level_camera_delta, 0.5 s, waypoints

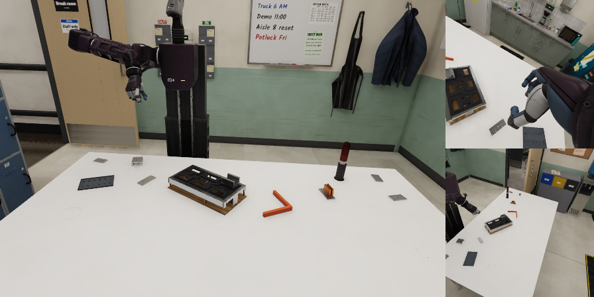R -326 290 1115, 30 95 -1, -4 0 -100, 29, tips 13 11 91, 13 68 92, 6 37 62, -8 34 55, -18 33 50. Base. Camera 671, 1 41 91, 100 -2 0

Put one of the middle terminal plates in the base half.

R447689492500496527501t500500500i500500500m500500500r500500500l500500500
